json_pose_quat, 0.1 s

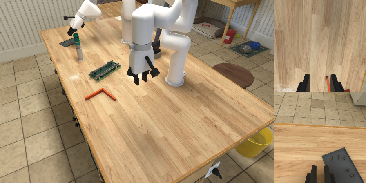R 505 -461 128, 66 -11 -74, -3 -99 12, 12. L 423 500 269, 0 0 -100, 100 7 0, 34. Camera 769 1074 771, -38 -65 -66, -87 50 0
{"right": {"position": [0.505, -0.461, 0.128], "rotation": [0.062, 0.933, 0.010, 0.354], "gripper": 0.012}, "left": {"position": [0.423, 0.500, 0.269], "rotation": [0.002, 0.681, 0.732, 0.001], "gripper": 0.034}}

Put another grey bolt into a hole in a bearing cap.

{"right": {"position": [0.516, -0.489, 0.100], "rotation": [0.053, 0.920, -0.052, 0.385]}, "left": {"position": [0.423, 0.501, 0.269], "rotation": [0.003, 0.681, 0.732, 0.000]}}
